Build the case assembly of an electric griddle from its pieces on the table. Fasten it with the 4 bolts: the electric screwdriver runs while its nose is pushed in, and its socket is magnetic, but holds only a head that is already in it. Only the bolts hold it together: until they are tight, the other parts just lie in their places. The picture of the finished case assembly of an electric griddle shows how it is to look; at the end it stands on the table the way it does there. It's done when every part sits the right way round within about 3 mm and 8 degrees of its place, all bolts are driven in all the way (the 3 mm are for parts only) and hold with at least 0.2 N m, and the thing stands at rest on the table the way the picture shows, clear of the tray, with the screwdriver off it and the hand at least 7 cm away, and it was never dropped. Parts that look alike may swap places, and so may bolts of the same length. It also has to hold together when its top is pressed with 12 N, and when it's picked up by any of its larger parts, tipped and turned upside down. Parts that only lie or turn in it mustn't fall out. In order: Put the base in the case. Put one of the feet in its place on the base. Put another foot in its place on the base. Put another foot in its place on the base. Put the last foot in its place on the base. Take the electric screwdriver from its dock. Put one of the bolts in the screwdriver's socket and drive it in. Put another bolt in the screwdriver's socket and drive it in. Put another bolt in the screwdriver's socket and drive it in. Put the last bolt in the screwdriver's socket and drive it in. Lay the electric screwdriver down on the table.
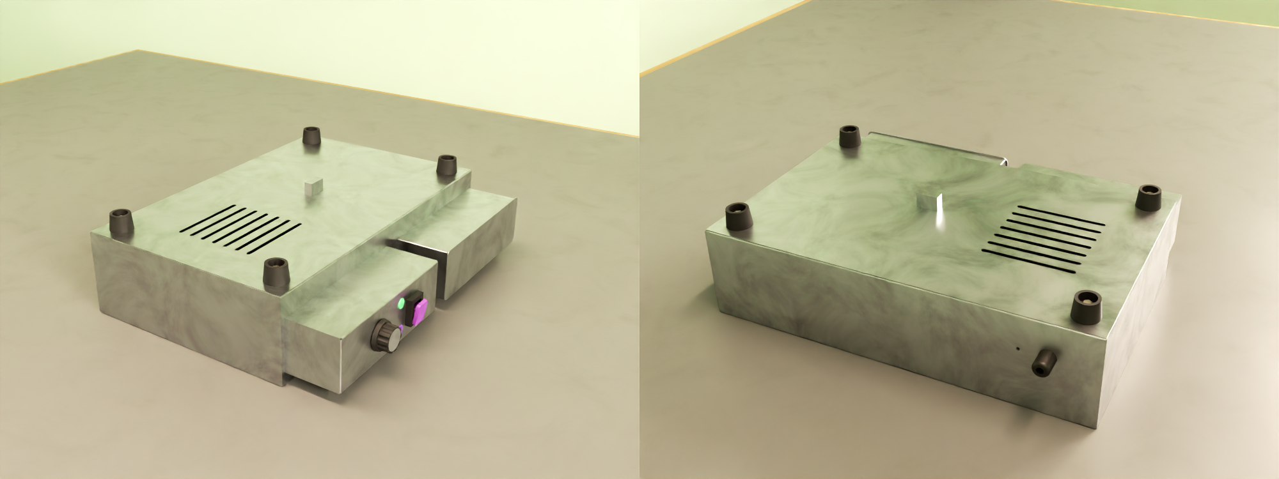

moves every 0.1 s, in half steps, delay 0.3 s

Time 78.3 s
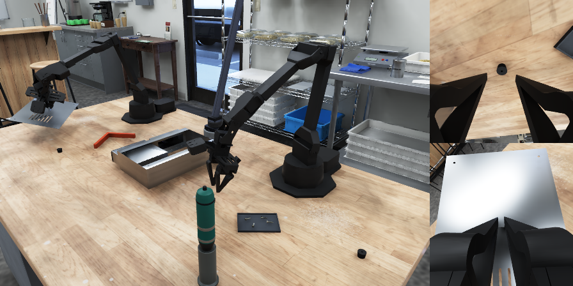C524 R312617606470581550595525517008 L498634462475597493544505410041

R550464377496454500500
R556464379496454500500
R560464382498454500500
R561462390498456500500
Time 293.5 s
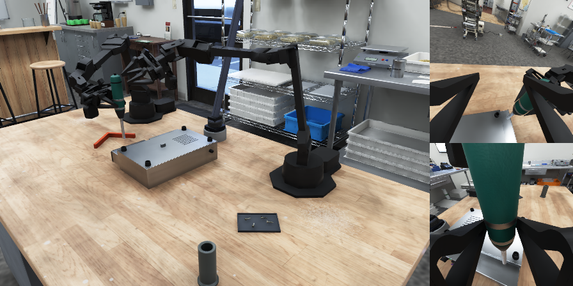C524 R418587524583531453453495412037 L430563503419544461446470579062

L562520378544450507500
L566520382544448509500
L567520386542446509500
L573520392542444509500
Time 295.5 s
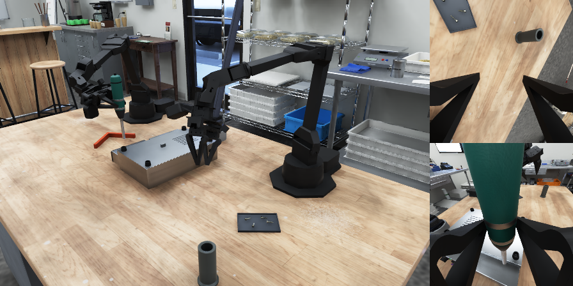C524 R418587524583531453453495412037 L493601436488592463479461410061

L596520508529420514500
L589520514529420514500
L583518519529420514500
L577516523527422512500
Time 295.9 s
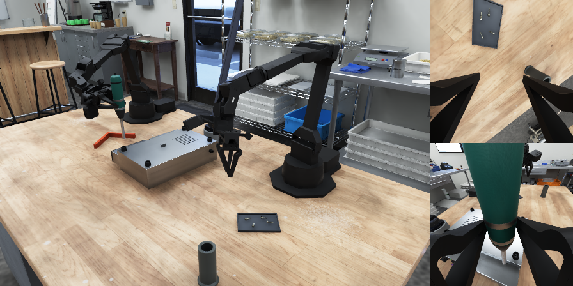C524 R418587524583531453453495412037 L509606434496597477522478405061

L571516525525424512500
L559522522523432510503
L545534517520446507500
L531540512514460505496
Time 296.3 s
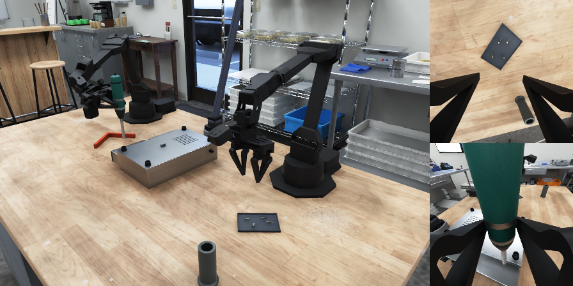C524 R418587524583531453453495412037 L522611437497600492562495422061

L518540507508476505500
L508532503
hold
hold
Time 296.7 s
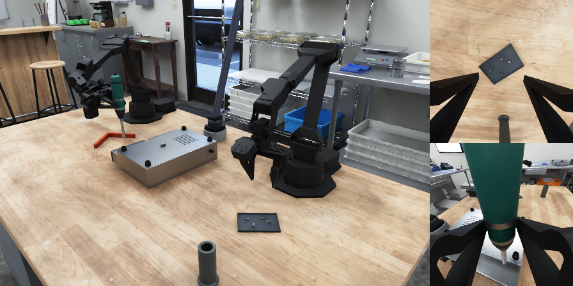C524 R418587524583531453453495412037 L530616440496600502582505443060

hold
hold
hold
hold
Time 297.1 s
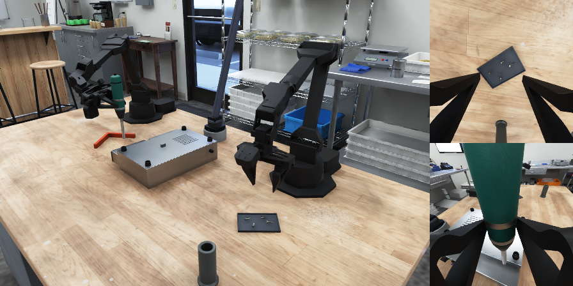C524 R418587524583531453453495412037 L530620441495600503584506446060

hold
hold
hold
hold
hold
hold
hold
hold
hold
hold
hold
hold
hold
L500498498
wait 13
L500498498
hold
hold
hold
L500498498498502500500
L498500496498510500500
L496502494496524500503
L492508494494542502500
L491512491492556501494
L489516489492568501500
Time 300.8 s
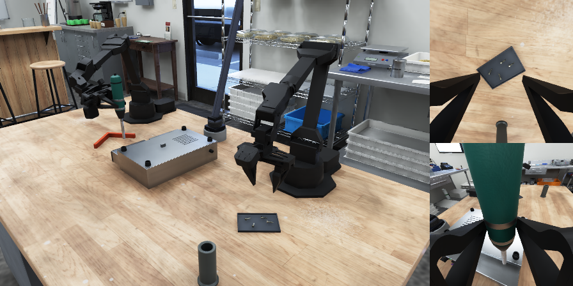C524 R418587524583531453453495412037 L530620441495600503582506444060

L491518489492574501491
L491518489492578501500
L493518490490578501500
L493518490490580499500
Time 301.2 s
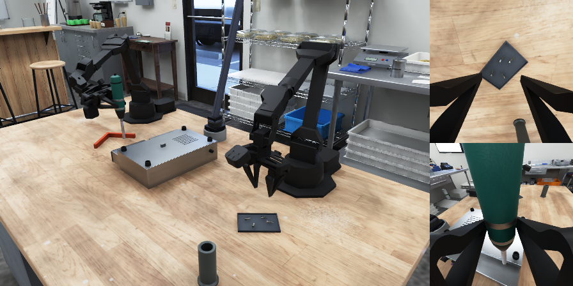C524 R418587524583531453453495412037 L529622439495600501561504421053

L493518492490580499495
L493518492490580499500
L490516493490580499500
L490516495490580497500
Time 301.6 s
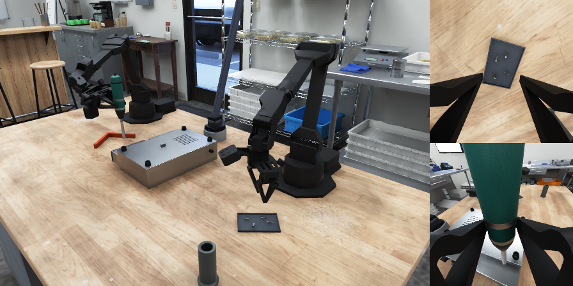C524 R418587524583531453453495412037 L529625438495600499520500402048

L490516495490580497495
L490516493490580497500
L493516492490580497500
L493516492490580497500
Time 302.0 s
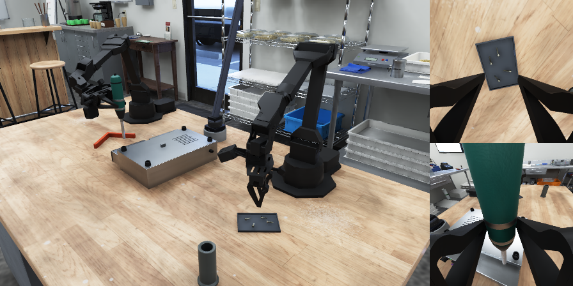C524 R418587524583531453453495412037 L528628437495600496475495403043

L493518492490580495495
L492518494490580495500
L492518494490580495500
L494518494490578495500
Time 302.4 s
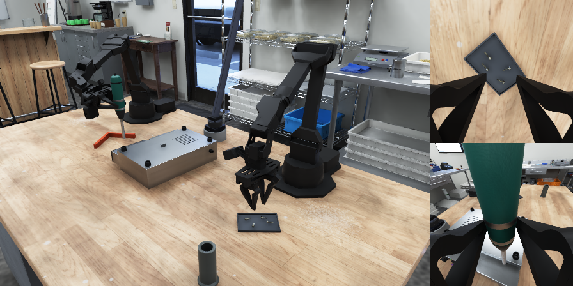C524 R418587524583531453453495412037 L527631435494600494435492425038

L494518494490578495495
L494516494490580495500
L492514494490578493500
L492512495490572493500
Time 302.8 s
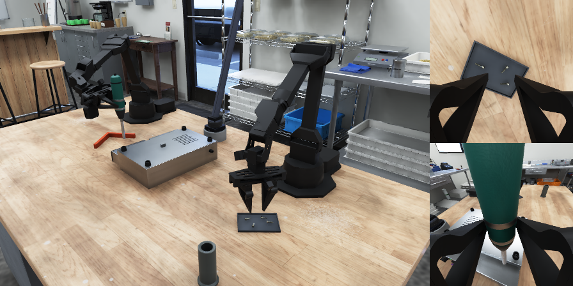C524 R418587524583531453453495412037 L526634434494599492408491461033

L492512497492560495500
L492508497494546498500
L494506498496530498503
hold
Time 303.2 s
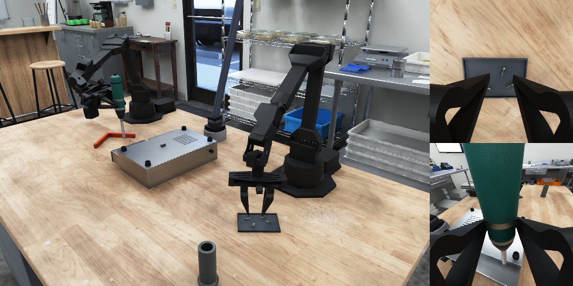C524 R418587524583531453453495412037 L525637433494599490400494503032

L496500500498508500497
hold
hold
hold
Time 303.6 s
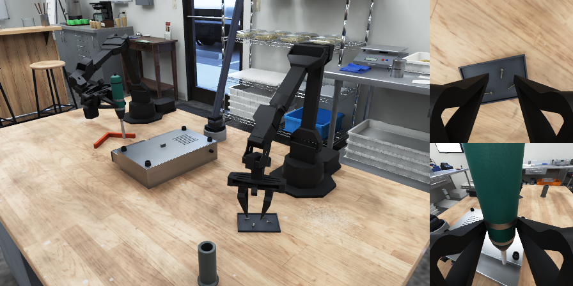C524 R418587524583531453453495412037 L525638433494599489402496519035

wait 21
L498500500498502500480
L498508500
L500520498
L500528500
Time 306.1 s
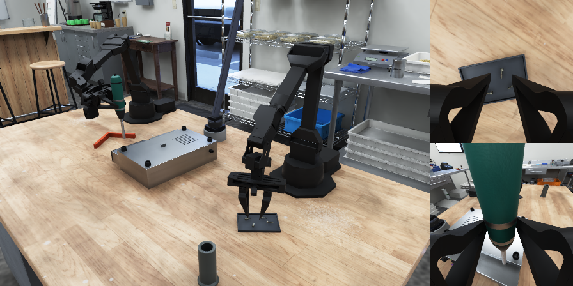C524 R418587524583531454453495412037 L525638433494599489402496520030

L502528500
hold
L500510498
hold
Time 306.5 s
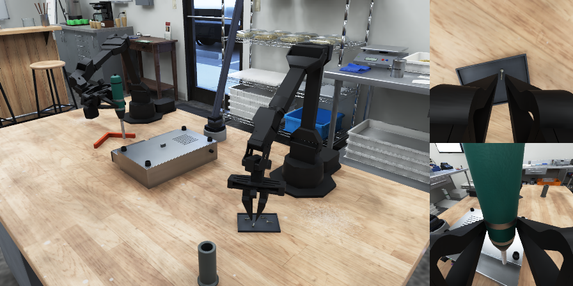C524 R418587524583531454453495412037 L525641433494599489402496521010

L500500498
L500498498500500502500
hold
hold
